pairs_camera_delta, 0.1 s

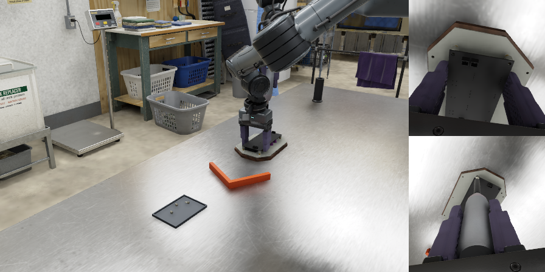R 217 -177 1229, -1 92 39, 100 -1 5, 32. L 166 26 1179, 7 87 48, -82 -22 53, 66. Base. Camera 513, 0 -92 -39

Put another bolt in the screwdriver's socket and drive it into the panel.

R: position x=+0 y=-3 z=-2 rotation rx=+0.0 ry=-0.1 rz=-0.1 grip=-32 | L: rotation rx=+0.2 ry=+0.1 rz=+0.0 grip=-10 | base forward=+0 left=+0 turn_left=+0.0
